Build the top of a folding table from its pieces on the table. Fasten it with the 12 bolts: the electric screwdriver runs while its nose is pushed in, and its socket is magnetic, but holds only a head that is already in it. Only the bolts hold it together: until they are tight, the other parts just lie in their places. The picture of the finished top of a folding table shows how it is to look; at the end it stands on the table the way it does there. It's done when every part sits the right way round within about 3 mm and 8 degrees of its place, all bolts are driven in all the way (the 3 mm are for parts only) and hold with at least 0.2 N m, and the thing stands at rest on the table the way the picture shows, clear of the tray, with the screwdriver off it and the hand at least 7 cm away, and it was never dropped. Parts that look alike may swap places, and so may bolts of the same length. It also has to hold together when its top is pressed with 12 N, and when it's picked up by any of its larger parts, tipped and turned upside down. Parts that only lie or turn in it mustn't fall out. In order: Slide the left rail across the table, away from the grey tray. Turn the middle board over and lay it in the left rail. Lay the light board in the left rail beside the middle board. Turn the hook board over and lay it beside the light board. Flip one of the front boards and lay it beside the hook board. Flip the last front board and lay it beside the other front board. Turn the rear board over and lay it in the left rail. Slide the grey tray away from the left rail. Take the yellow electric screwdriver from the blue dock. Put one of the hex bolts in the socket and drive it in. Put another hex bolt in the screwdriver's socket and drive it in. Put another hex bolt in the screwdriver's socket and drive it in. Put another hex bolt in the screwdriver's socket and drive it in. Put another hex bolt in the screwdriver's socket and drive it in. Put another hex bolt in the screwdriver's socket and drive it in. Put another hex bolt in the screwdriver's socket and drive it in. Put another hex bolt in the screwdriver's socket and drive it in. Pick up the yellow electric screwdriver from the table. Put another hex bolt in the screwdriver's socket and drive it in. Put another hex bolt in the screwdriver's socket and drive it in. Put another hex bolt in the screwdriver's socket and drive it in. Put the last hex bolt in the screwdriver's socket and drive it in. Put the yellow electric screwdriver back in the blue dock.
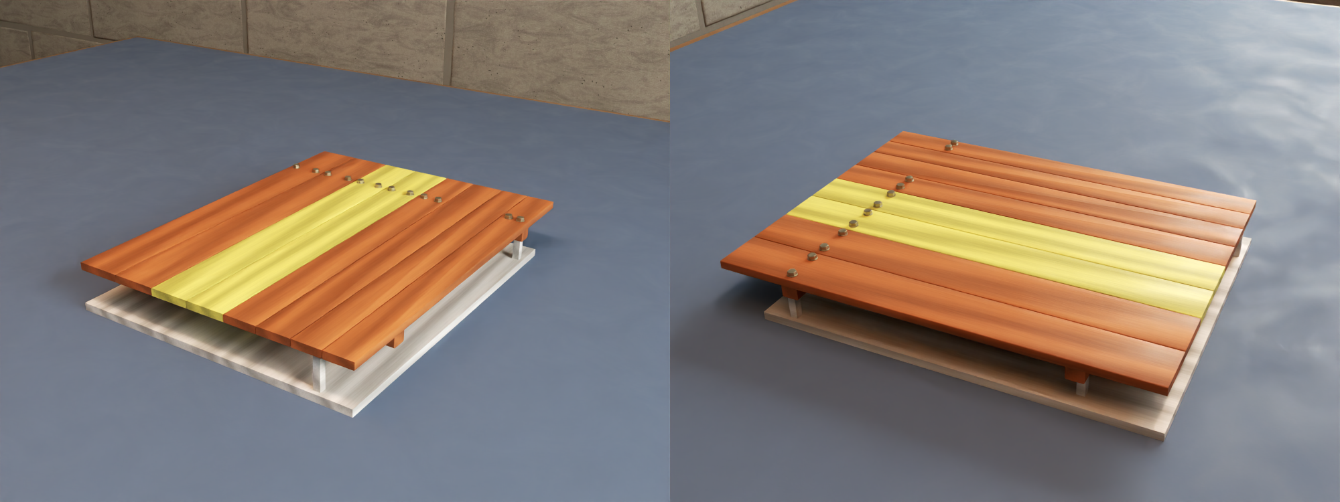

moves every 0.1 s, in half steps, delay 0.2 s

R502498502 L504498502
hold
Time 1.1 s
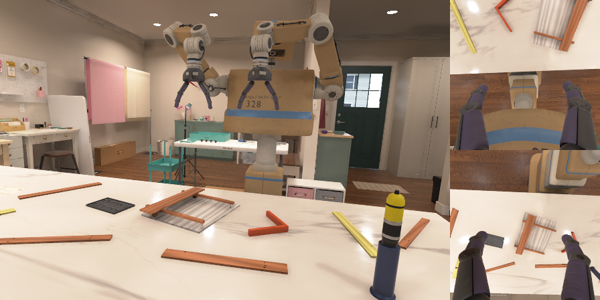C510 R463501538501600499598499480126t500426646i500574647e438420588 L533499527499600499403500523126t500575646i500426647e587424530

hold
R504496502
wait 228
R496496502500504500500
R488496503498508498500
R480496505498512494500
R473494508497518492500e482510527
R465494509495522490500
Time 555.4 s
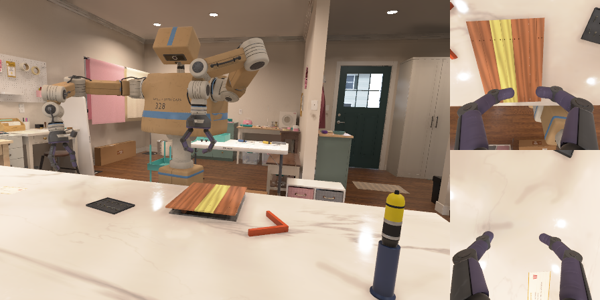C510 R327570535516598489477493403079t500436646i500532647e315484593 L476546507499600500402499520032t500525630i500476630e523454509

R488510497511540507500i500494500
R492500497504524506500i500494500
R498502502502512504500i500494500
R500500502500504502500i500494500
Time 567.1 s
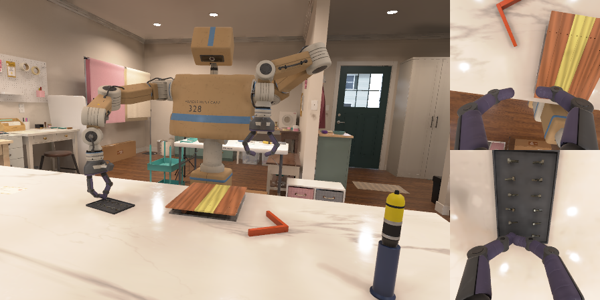C510 R381591501507600496456499410000t500477644i500488635e374497550 L534546503499600499400499503032t500525630i500476630e580455513

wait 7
R500504506
R500506506
R497506508
R493508511
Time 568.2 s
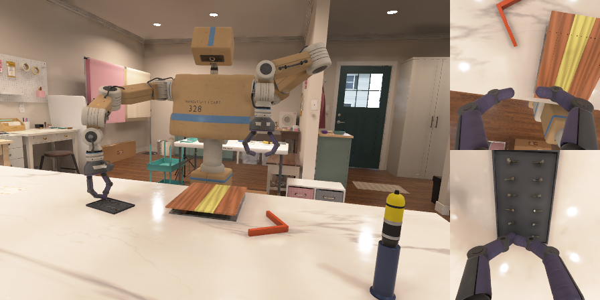C510 R381592501507600496456499410000t500478643i500488635e375497549 L534546503499600499400499503032t500525630i500476630e580455513

R489508515
R484508523
R478508532
R467504539
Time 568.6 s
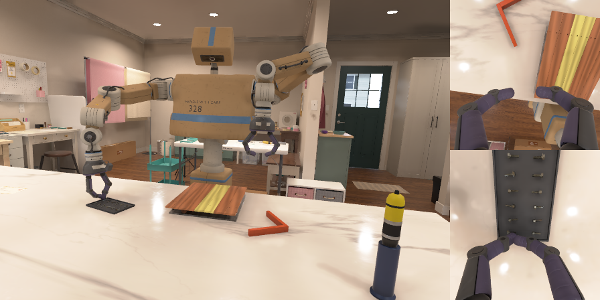C510 R380592502507600496456499410000t500478644i500488635e373497550 L534546503499600500400499503032t500525630i500476630e580455513

R459506547i500492495
R458508551
R458508553
R460510553
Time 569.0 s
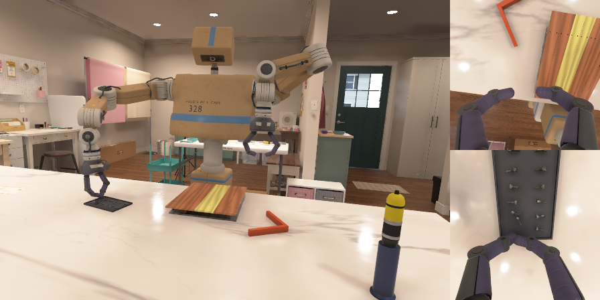C510 R375592508507600495456499410000t500479643i500489636e367497556 L534546503499600500400499503032t500525630i500476630e580455513

R460510551
R460510551
R465510545
R473512538
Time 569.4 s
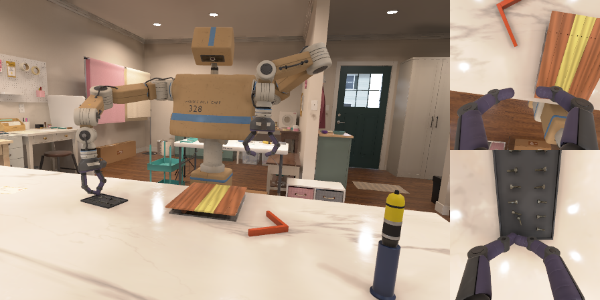C510 R368593516507600495456499410000t500480643i500490636e359497563 L535546503499600500400499503032t500525630i500476630e580455513

R480512528
R489510517t500509497
R495510510
R498512506
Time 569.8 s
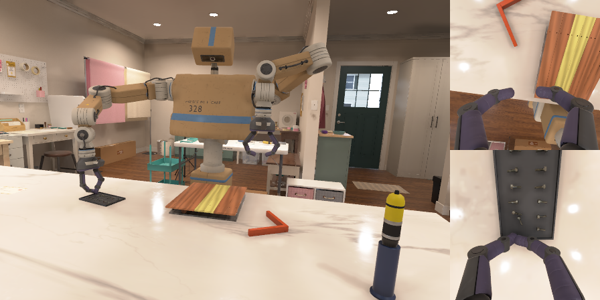C510 R365593519508600495456499410000t500480643i500490636e356496568 L534546503499600500400499503032t500525630i500476630e580455513

R500512504
R502510502
R502510502
hold
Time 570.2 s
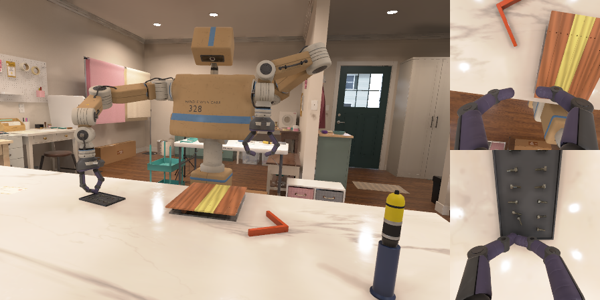C510 R365593519507600496456500410000t500480643i500490636e357497566 L534546503499600499400499503032t500525630i500476630e580455513

hold
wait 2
Re507568518
Rt500507498i500498498
R499508508t500501500i500506503
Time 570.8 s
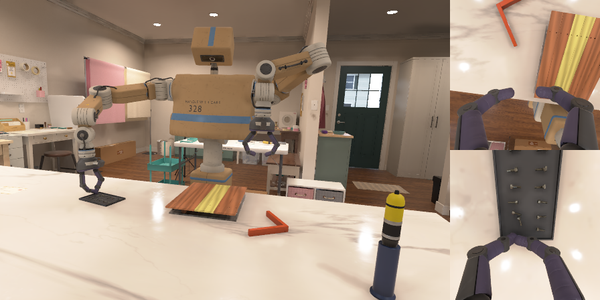C510 R365593519507600497456500410000t500479643i500490636e357497566 L534546503499600499400499503032t500525630i500476630e580455513

R498504506t500499501i500507504
R496492506t500501500i500503502
R496478504t500503499i500498499
R500456502t500504499i500495497e490472503
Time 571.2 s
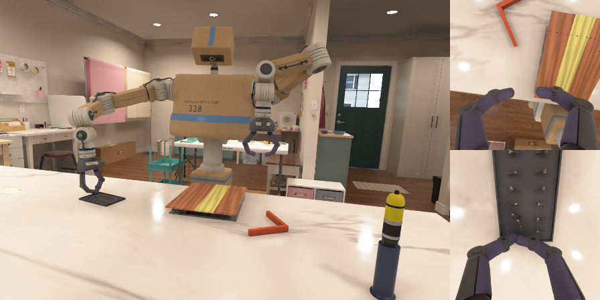C510 R365593519507600496456500410000t500480642i500493637e358504568 L534546503499600500400499503032t500525630i500476630e580455513

R502440504i500496498e488458501
R502440504e490456499
R502448502t500502499i500498499
R500460502t500501499e498470494
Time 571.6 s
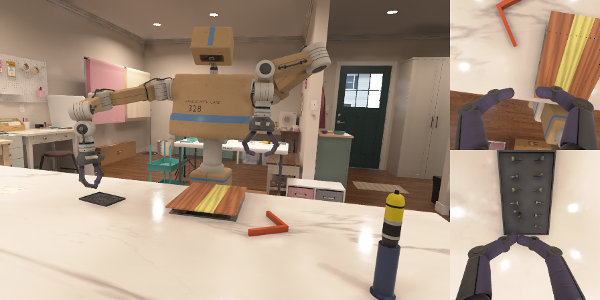C510 R365585519506600495456499410000t500481643i500493637e355499570 L534546503499600499400499503032t500525630i500476630e580455513

R502476502t500501500i500499500
R502488502t500501500
Rt500501500
Ri500499499
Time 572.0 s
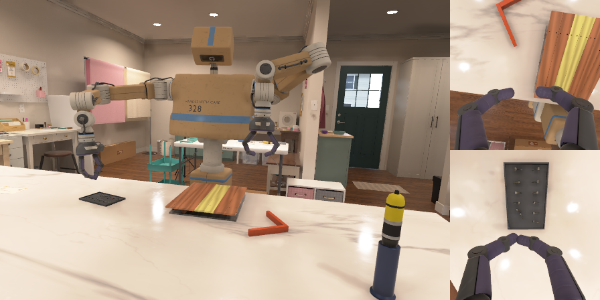C510 R365577519507600495456499410000t500480643i500493638e354493570 L534546503499600500400499503032t500525630i500476630e580455513

Rt500500499
Rt500499500i500501500
Rt500500499i500501500
Rt500502500i500499499
Rt500504499i500496498
Rt500505499i500494497
Rt500504499i500495497
Rt500503499i500497498
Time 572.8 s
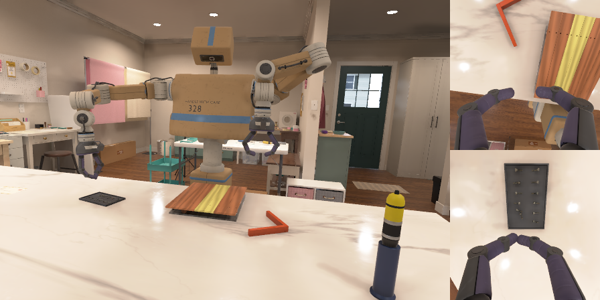C510 R365577519507600496456499410000t500481643i500493637e354492570 L534546503499600499400499503032t500525630i500476630e580455513

Rt500501499i500498499
Ri500499499
Rt500501500
Rt500501500i500499500
Rt500502500
Ri500498499
hold
Rt500501499i500499499
Rt500500499i500500499
Rt500500499i500501500
Rt500501500i500499500
Rt500504499i500496498
Rt500506499i500494497
Rt500505499i500495497
Rt500503499i500497498
Rt500501499i500498499
Rt500500499i500499500
Rt500500499i500501500
Rt500501500i500501500
Ri500499499
Rt500503499i500496498
Rt500504499
Rt500503499
Ri500498499
Rt500502499
Ri500499499
Rt500501500
Ri500499500
hold
Rt500502499i500498499
hold
Rt500501499i500499499
Rt500501500
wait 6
Ri500499500
hold
hold
hold
Rt500501500i500500499
Rt500500499i500501500
hold
Ri500499500
Rt500503499i500497498
Rt500505499i500494497
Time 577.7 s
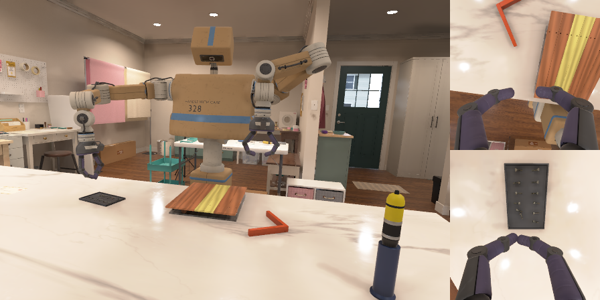C510 R365577519507600496456499410000t500480642i500493638e354493570 L534546503499600499400499503032t500525630i500476630e580455513

hold
Ri500496498
Rt500503499i500497498
Rt500502500i500498499
Rt500501500i500499500
hold
Rt500500499i500500499
Ri500501500
Rt500499500
Rt500501500i500499500
Rt500504499i500496498
Ri500495497
Ri500497498
Rt500502499i500498499
Rt500499501i500503502
Rt500488505i500521511
Rt500464508i500547515
Rt500451503i500568509
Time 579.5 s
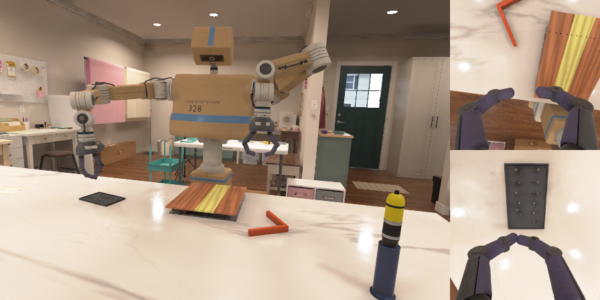C510 R365577519507600496456499410000t500480643i500493638e354493570 L534546503499600499400499503032t500525630i500476630e580455513

Rt500460498i500560500
Rt500480496i500541494
Rt500493498
Rt500496499
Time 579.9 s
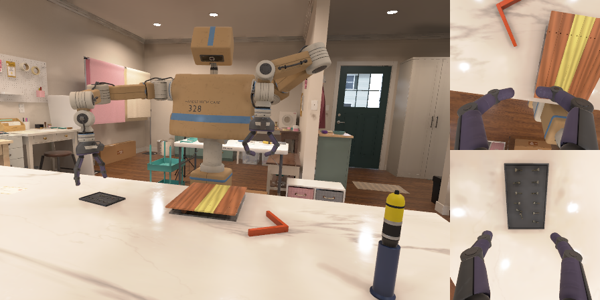C510 R365577519507600496456499410115t500430648i500561651e354493570 L534546503499600499400499503032t500525630i500476630e580455513

hold
Rt500498499
hold
Rt500501500
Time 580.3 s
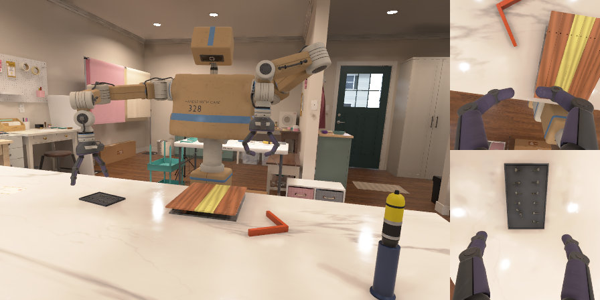C510 R365577519507600496456499410126t500425646i500574647e354493570 L534546503499600499400499503032t500525630i500476630e580455513

hold
Rt500502500i500499500
R502494498494500498500t500512500i500488500
R503490492488502497500t500512500e489492517
R503488482475508492500t500511499i500490499
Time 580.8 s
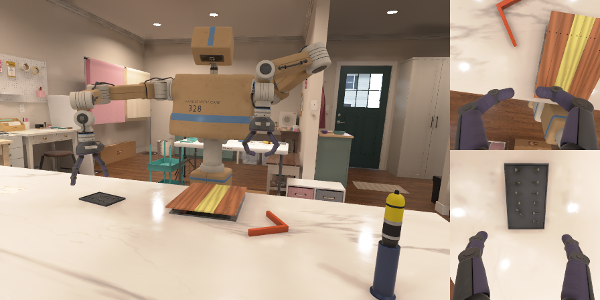C510 R365577519507600495456499410126t500427646i500573647e354493570 L534546503499600499400499503032t500525630i500476630e580455513

R504482472461512485500t500507500i500491499
R505478462448516480500t500506500i500490500
R504476452440522474500t500505500i500489500
R506474447436528471500t500506500i500488500
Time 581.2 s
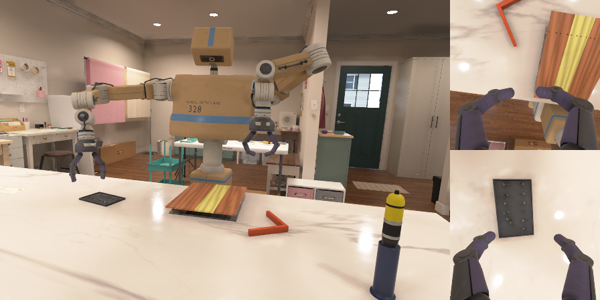C510 R366575514512597478451486414103t500440646i500560647e349493578 L534546503499600500400499503032t500525630i500476630e580455514

R506472447436532471500t500507500i500489497
R504472448440536470500t500508500i500489492
R504474446441538466500t500508500i500487486
R506474445441542466500t500507497i500489487
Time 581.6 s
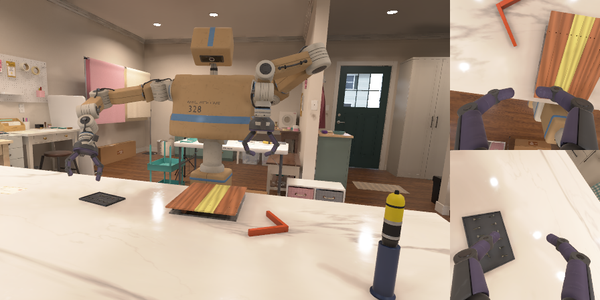C510 R368571500520571433429463440078t500449646i500544645e345498596 L534546503499600499400499503032t500525630i500476630e580455514

R508474449445544466500t500507494i500496493e525568488
R508476449447546466500t500508491i500498496
R508478449449548466500t500510488
R509480453453548467500t500510494i500497499
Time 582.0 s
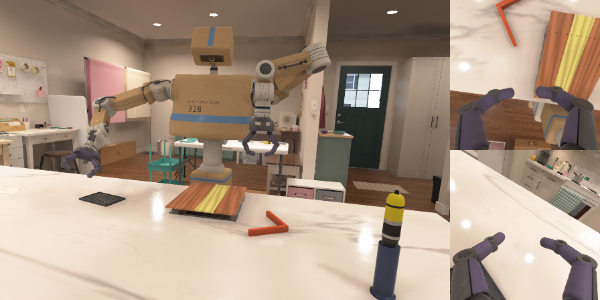C510 R370566489511540409409467474058t500457643i500532632e347509598 L534546503499600500400499503032t500525630i500476630e580455513

R507482461460544471500t500508501i500489496
R508486471470536478500t500510501i500482493
R507490481481526485500t500510497i500484493
R503494490487514491500t500495496i500509503
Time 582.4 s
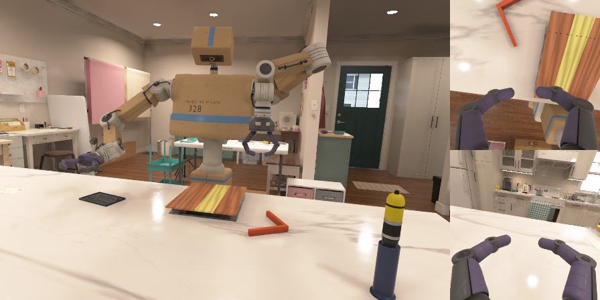C510 R371561477486509401402488513043t500469635i500528630e359527591 L534546503499600499400499503032t500525630i500476630e580455513

R502496498494506496500t500493495
hold
Rt500498498
Rt500499500
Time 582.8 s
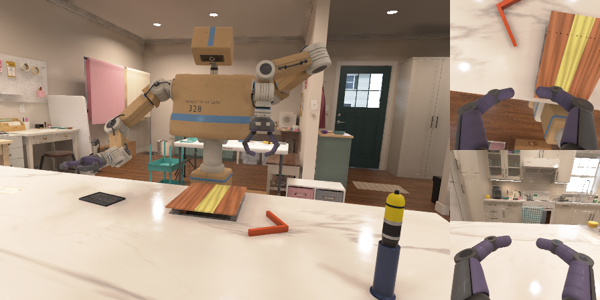C510 R372560474475501403403497525038t500470632i500525629e367534587 L534546503499600499400499503032t500525630i500476630e580455513

hold
B500502502
B501511512
B503526527
B504540540
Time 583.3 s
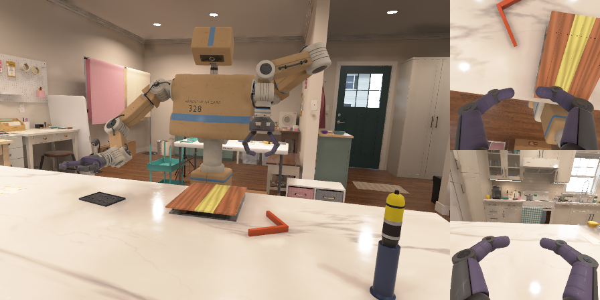C510 R372560474475501403403497525046t500468630i500531631e367534586 L534546503499600499400499503032t500525630i500476630e581455513

B504550550
B504553553
B504550551
B503538540
